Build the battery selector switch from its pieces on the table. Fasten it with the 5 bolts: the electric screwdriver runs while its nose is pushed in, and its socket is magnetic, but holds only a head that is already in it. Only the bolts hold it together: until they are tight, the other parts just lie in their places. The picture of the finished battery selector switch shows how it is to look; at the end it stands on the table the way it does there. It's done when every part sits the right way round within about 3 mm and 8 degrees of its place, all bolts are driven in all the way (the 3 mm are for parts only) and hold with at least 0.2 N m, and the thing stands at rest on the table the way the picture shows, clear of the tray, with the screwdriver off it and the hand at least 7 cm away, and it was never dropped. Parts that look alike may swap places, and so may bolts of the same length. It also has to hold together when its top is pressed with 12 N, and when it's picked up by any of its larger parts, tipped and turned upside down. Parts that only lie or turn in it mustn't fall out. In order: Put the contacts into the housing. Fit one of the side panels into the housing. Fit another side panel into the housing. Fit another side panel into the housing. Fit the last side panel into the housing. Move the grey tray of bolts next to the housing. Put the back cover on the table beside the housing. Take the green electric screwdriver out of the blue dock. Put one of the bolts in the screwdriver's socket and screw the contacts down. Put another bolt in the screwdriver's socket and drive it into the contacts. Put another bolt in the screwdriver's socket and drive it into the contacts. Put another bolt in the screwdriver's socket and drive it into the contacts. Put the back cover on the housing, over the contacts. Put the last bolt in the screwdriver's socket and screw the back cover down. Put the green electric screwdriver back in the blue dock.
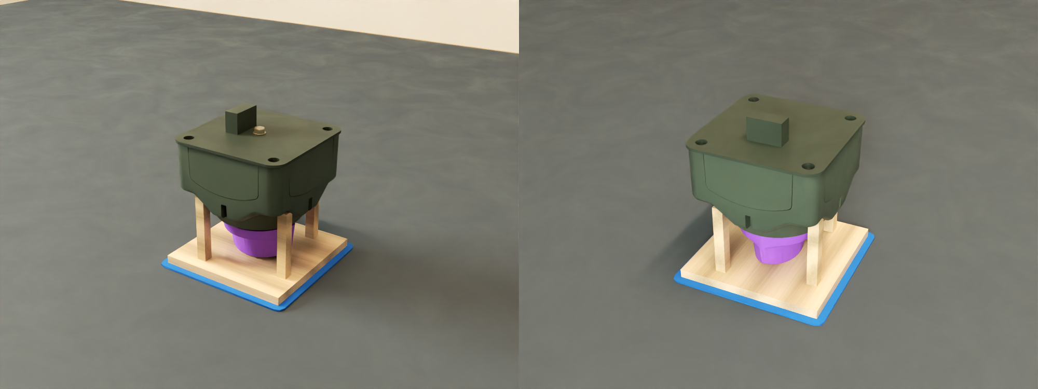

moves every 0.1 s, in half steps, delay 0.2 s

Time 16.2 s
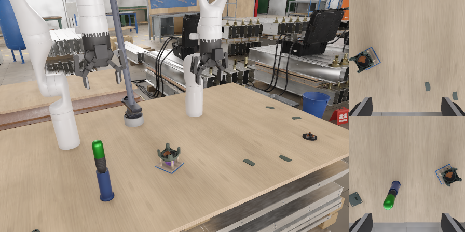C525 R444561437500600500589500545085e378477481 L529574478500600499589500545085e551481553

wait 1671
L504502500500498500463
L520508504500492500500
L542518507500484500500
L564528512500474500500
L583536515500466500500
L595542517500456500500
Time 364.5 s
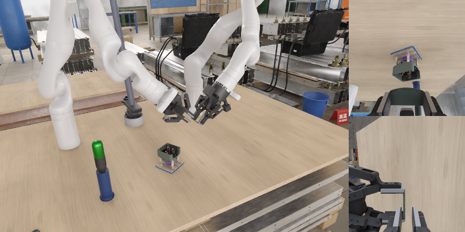C525 R509605468563571531437570468014e420488476 L518610473437571468545500411043e584498552

hold
L500500500
hold
hold
hold
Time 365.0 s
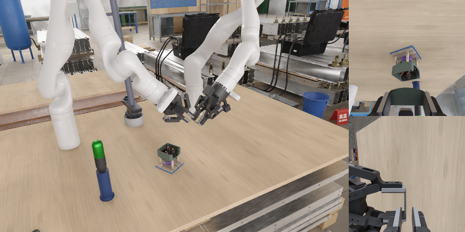C525 R509605468563571531437570468014e420488476 L518610472437571468546500411043e584498552

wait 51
R502502501
R510508503e513506505
R514512508
R514512508
R513510505
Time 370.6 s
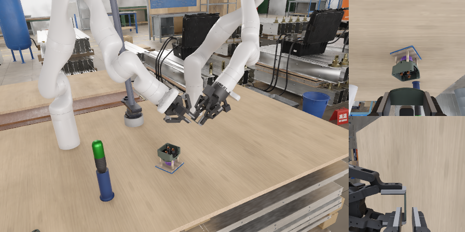C525 R510606469563571531437570468014e421489477 L518610472437571468546500411043e584498552

R511508506
R507506504
R504502500
R504504502
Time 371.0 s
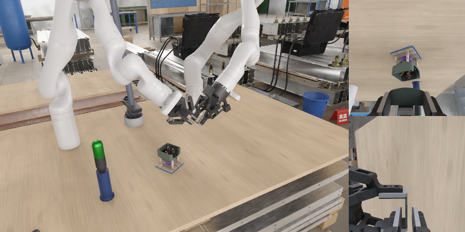C525 R513608470563571531437570468014e424490477 L518610472437571468546500411043e584498552

hold
hold
R500500500500500500486
hold
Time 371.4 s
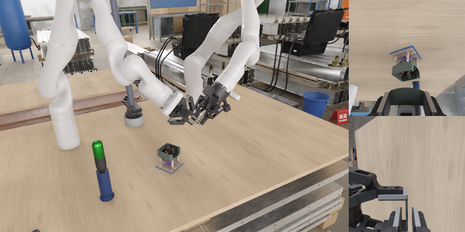C525 R513608470563571531437570468014e424491477 L518610472437571468546500411043e584498552

hold
hold
L500500500500500500517
hold
hold
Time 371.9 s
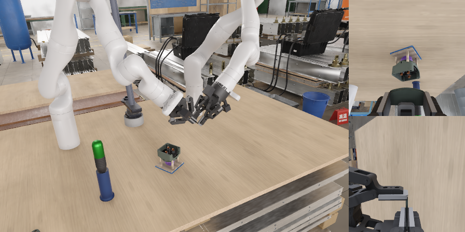C525 R513608470563571531437570468002e424491477 L518610472437571468546500411043e584498552

hold
hold
hold
hold
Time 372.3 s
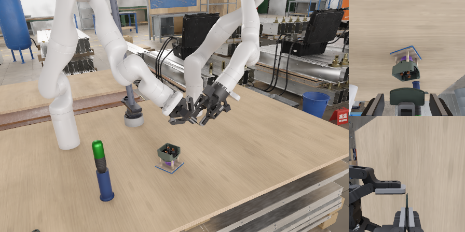C525 R513608470563571531437570468002e424491477 L518610472437571468546500411060e584498552

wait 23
R500498500 L500498500
R498496499 L502496501
R493490496 L506494501
R488488493 L508492502
R482488490501506507500e490490518 L509490505
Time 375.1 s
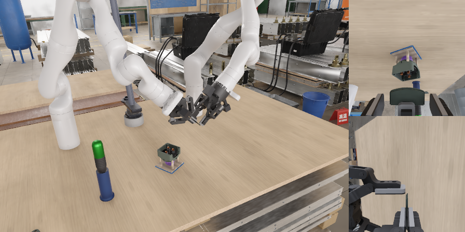C525 R513608470563571531437570468002e424491477 L518609472437571468546500411060e583498552

R480490487505512516500e499490536 L511488506
R480490487506516522500e503492545 L512488504
R480496482506520523500e511496547 L507492504
R481504485506522526500e519502549
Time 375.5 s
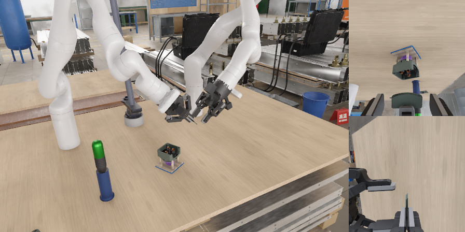C525 R510605468561574530432568472002e422489480 L520607473437571468546500411060e582496555

R483506482506522526500e526508548
R483510482505522528500e532512547 L500500500
R483514482505526528500e539518550
R484516482504528530500e545524556
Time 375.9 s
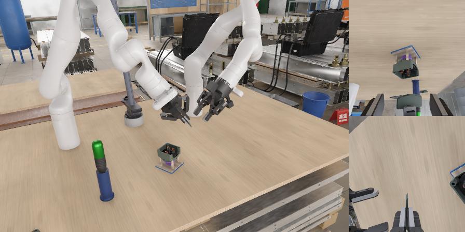C525 R505605464550583524416554488002e427489492 L521606474437571468546500411060e582496556

R484518482502530530500e551532557
R483522482501532532500e560542562
R482526483501536532500e569554567
R482528483498538533500e575568568
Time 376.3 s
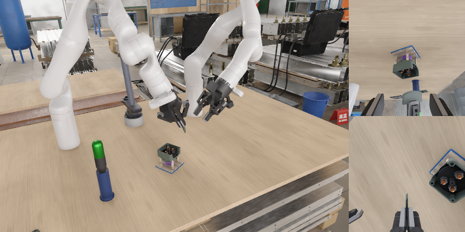C525 R502608460538591518408538506002e434493500 L521606474437571468546500411060e582496556

R484530484497542535500e580586571
R484534482495544534500e585600566
R489536487493540530500
R492538489493536526500e550574529
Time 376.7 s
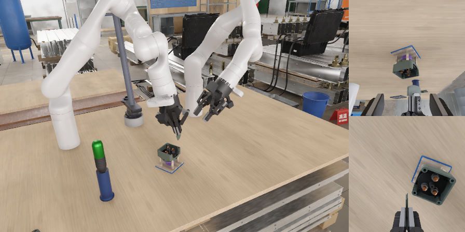C525 R498613457520598509407516532002e449506514 L521606474437571468546500411060e582496556

R495534493494526519500
R497530494495518513500
R499518497
R500514500
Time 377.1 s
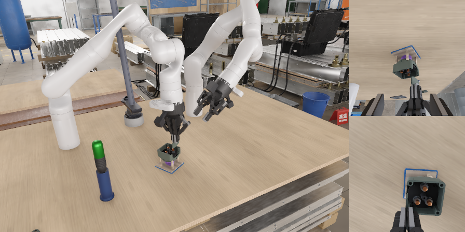C525 R496620454503600501417502555002e460522522 L521606474437571468546500411060e582496556

R501506498500500500500
R498506499
hold
R500504500
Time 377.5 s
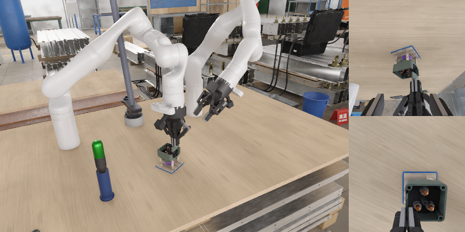C525 R496623454500600500419500558002e462525522 L521606474437571468546500411060e582496556

hold
hold
hold
hold
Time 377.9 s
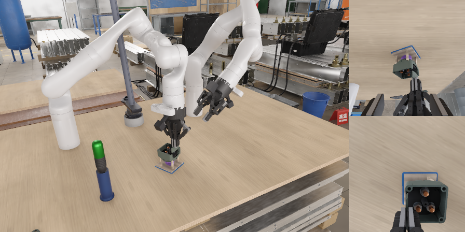C525 R496624454500600500419500558002e462525522 L521606474437571468546500411060e582496556

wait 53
R500502500
R502504501
R502506501
R500506500
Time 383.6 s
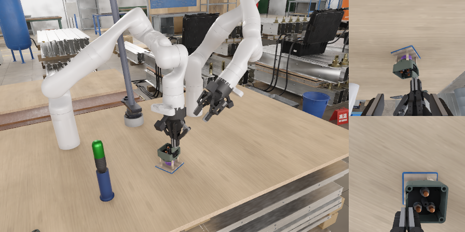C525 R496624454500600500419500558002e462525522 L521606474437571468546500411060e582496556

hold
R498504499
hold
R500504500
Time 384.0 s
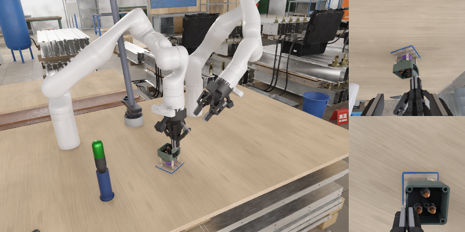C525 R496625454500600500419500558002e462526522 L521606474437571468546500411060e582496556

R501504498
hold
R500506500
R500506500
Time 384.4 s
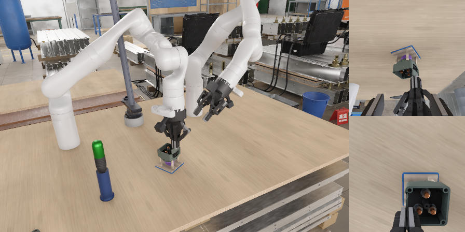C525 R496625454500600500419500558002e463526521 L521606474437571468546500411060e582496556

hold
hold
hold
hold
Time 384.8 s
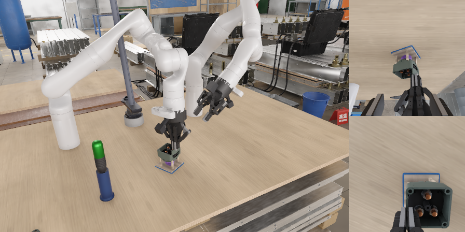C525 R496626454500600500419500558002e463526521 L521606474437571468546500411060e582496556

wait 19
R500504500
R500508500
R500512500
R500510500
R500510500
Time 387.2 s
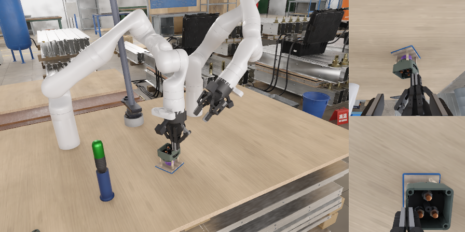C525 R496628454500600500419500558002e463527521 L521606474437571468546500411060e582496556

R502508501
R502506501
R500504500
R500504500
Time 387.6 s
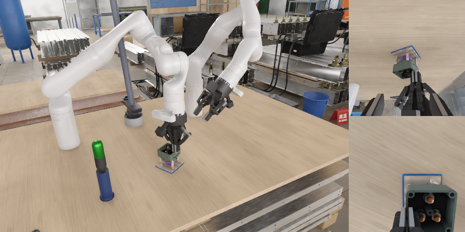C525 R496629454500600500419500558002e464528521 L521606474437571468546500411060e582496556

hold
hold
hold
hold
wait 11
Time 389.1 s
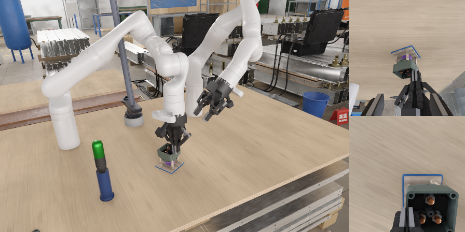C525 R496630454500600500419500558002e464528521 L521606474437571468546500411060e582496556

hold
hold
hold
hold
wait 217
